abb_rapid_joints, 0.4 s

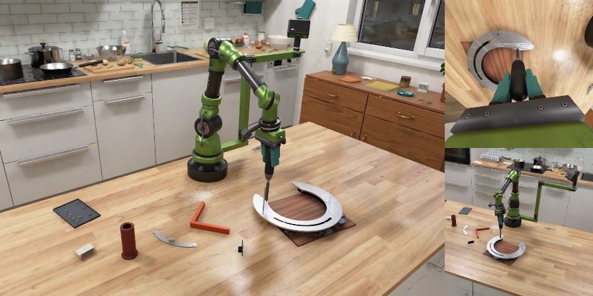R joints -25 5 -30 111 -9 78 -122, 342 15 199, -1 16 -99, -100 0 1, 30. Camera 1101 -796 747, -71 56 -42, 61 79 3
MoveAbsJ [-25.2,5.1,-30.2,111.1,-8.9,77.9,-122.4], vmax, fine, tool0;
g_MoveTo 30.5;

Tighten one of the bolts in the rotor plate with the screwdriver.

MoveAbsJ [-25.4,5.0,-30.1,111.7,-8.8,77.2,-121.9], vmax, fine, tool0;
g_MoveTo 0.2;
